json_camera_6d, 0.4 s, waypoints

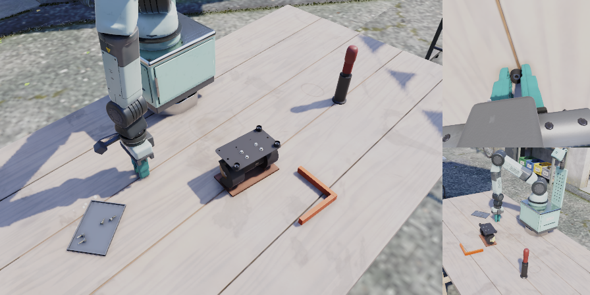R -222 63 1064, 1 70 71, 62 55 -56, 17. Camera 814, -1 -71 -71
{"arm": {"position": [-0.222, 0.063, 1.064], "rotation": [0.783, -0.446, 0.434, 0.622, 0.551, -0.555], "gripper": 0.017}}

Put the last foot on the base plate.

{"arm": {"position": [-0.109, 0.007, 0.987], "rotation": [0.655, -0.542, 0.527, 0.755, 0.459, -0.467], "gripper": 0.000}}
